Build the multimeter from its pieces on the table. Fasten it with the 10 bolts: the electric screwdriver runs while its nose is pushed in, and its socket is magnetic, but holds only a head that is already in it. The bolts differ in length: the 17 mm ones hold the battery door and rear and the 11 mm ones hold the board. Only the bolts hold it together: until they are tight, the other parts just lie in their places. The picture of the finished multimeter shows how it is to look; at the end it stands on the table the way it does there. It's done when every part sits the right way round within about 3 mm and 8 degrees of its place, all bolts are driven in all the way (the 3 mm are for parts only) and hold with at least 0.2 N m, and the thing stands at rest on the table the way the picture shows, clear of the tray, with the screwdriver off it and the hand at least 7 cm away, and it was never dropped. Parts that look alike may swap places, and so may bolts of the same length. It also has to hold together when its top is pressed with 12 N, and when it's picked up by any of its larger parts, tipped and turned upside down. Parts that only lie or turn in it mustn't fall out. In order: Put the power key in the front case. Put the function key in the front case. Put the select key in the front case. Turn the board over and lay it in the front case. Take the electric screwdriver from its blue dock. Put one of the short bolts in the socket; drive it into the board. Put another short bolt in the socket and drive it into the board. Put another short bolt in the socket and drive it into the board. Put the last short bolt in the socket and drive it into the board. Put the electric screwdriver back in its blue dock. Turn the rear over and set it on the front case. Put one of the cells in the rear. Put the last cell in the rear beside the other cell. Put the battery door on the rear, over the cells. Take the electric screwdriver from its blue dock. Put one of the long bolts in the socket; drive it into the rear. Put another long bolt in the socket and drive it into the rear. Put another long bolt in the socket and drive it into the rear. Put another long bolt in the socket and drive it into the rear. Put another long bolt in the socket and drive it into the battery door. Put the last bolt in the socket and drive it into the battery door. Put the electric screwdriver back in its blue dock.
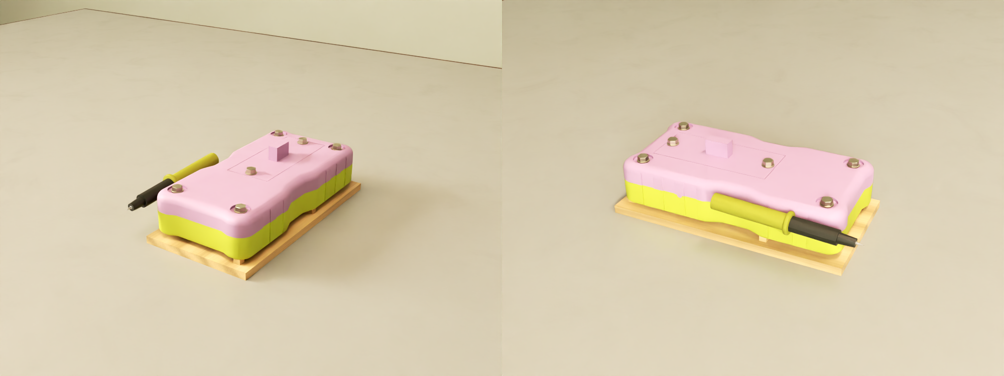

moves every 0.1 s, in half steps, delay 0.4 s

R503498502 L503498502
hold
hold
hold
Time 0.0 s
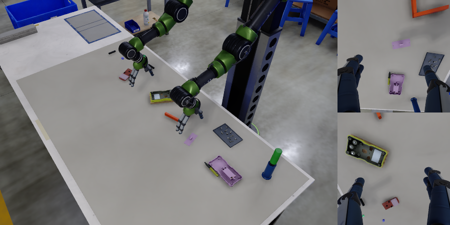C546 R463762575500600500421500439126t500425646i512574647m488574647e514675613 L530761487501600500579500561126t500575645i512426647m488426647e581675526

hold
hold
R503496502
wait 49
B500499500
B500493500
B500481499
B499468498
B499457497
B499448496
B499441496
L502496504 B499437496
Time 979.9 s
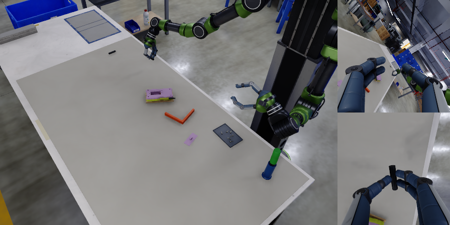C546 R470785663499600500573500568008t500487645i512512647m488512646e553709627 L574694470412501548530424557036t500527646i512474647m488474646e671738494

R474460416500490500500
R476460407501488498500
R480462403501488498500
R484464404501488498500
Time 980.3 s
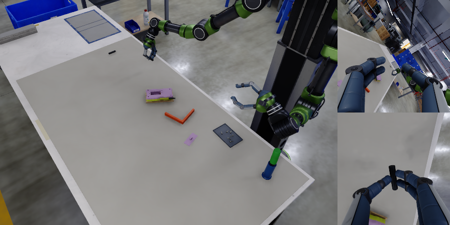C546 R468782657499600501571500570008t500487645i512512646m488512646e554711624 L574694470412501548530424557036t500527646i512474647m488474646e671738494

R486466400500488500500
R489466400500488500500
R491466401500488500500
R492464403500488500500 L503500500t500497500i500503500m500502500
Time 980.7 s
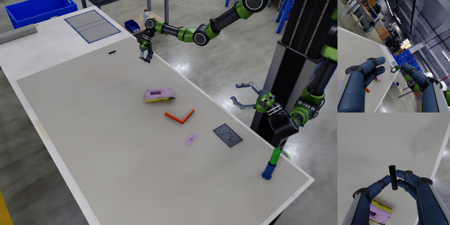C546 R464776640500600501566499575008t500487645i512512647m488512646e554715615 L574694470412501548530424557036t500527646i512474647m488474646e671738494

R499466400500488500500 L498506506499498502500t500496499i500503499
R506466395500490500500 L489516514499496502500t500489497i500508498m500508498
R511468395500490500500 L477534530496494505500t500484495i500512497m500512497
R514472394500490500500 L463552544495490506500t500502501i500499501m500500501
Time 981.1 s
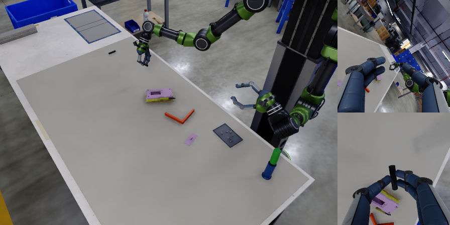C546 R462770623500600502561498579008t500487645i512512647m488512646e554718608 L574694470412501548530424557035t500526646i512474647m488474646e671738494

R517474394502488501500 L452566561494486508500
R523476393502488501500 L443574572495484509500
R527474394500488500500t500508497 L439578574494484511500
R531472395500490500500 L438578573493484509500i500499500m500499500
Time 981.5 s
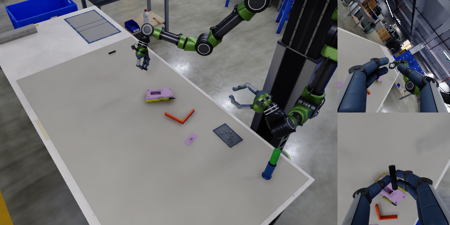C546 R463765605500600502556498583008t500487645i512512647m488512646e556721600 L570699475411500545530425559015t500515643i512483645m488483645e674739497

R535472398500490500500 L439580569493484509500
R537474397500490500500 L439582569493484509500
R543476399500488500500 L438582566493484509500
R548474400500488500500 L438578566493484509500
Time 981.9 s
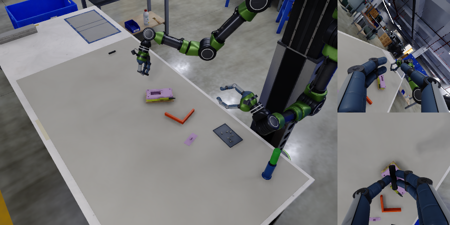C546 R466761586499600503550497587008t500487645i512512646m488512646e559724593 L559712487407496536528429565030t500524646i512477647m488477647e678739501

R553476407500488500500 L438574566493484509500
R553474412500490500500 L440576570493484509500
R558482416500490500500 L440578570493486509500
R560486417500490500500 L439580569493486509500
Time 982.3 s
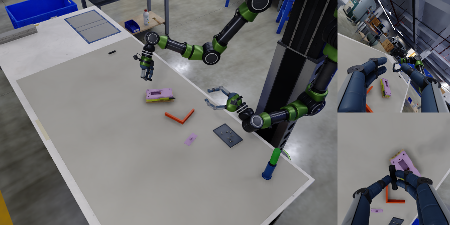C546 R473757569499600504544497590008t500487645i512512646m488512646e564727586 L548726499404491527526434570030t500524646i512477647m488477647e678739501

R563488420497490500500 L437580567494486508500
R566484422497490500500 L437578570494484508500
R572482424497490500500 L440576570494484508500
R576484425499490502500 L441574568491484508500
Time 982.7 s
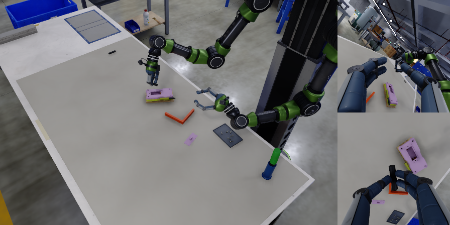C546 R482753553498600504538497592008t500487645i512512646m488512646e569729581 L537740511403486519524438575030t500524646i512477647m488477647e670739500

R582488427499490502500 L440562560492488507500
R584492429497490500500 L439548549495490503500
R589494432498490499500 L447528532e390450518
R591494436498490499500 L461512518
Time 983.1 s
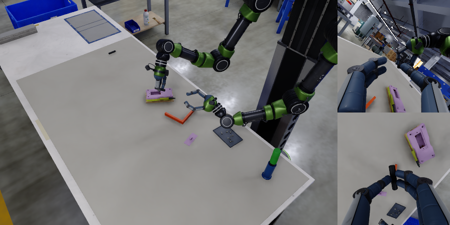C546 R494751540497600503532498595008t500487645i512511646m488512646e576732578 L526753523402481510520442579030t500524646i512477647m488477647e654736501

R594496444497490500500 L479500507
R595500450497490500500 L494498501500500500500
R579500460497492500500
R559498473497494500500 L503498500
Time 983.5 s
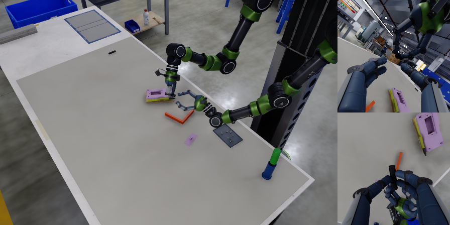C546 R508750528497600502526499596008t500487645i512511646m488512646e584734576 L516760529403478506518444581030t500524646i512477647m488477647e635728505

R532498485
R516500492
hold
hold
